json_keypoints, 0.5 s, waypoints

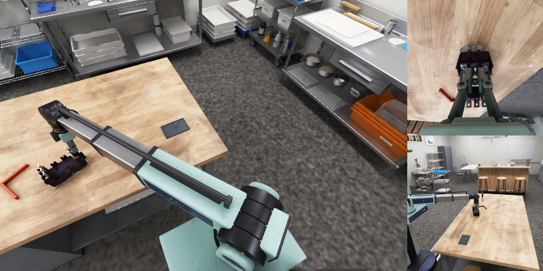R 721 485 118, -7 19 -98, -93 -36 0, 10. Base. Camera 20 138 899, 52 -25 -82, -44 -90 0
{"arm": {"points": [730.0, 462.2, 235.2, 735.2, 490.4, 117.7, 706.9, 479.5, 117.8]}, "base": [0.0, 0.0, 0.000]}

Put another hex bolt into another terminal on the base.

{"arm": {"points": [729.4, 466.3, 225.7, 729.7, 492.8, 108.2, 710.8, 485.3, 108.3]}, "base": [0.0, 0.2, 0.000]}
